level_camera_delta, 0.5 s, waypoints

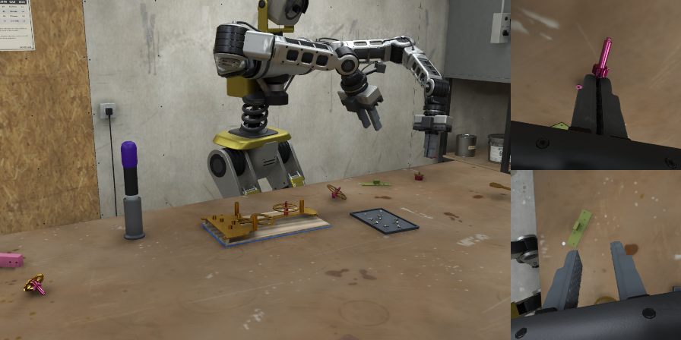R 318 249 1437, 44 84 33, 57 2 -82, 30. L 550 380 1639, -13 96 -24, 68 -9 -72, 3. Base. Camera 450, 0 25 97, 100 1 0

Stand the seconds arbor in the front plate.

R482488507502494496500 L452480477477562494497 B500500500
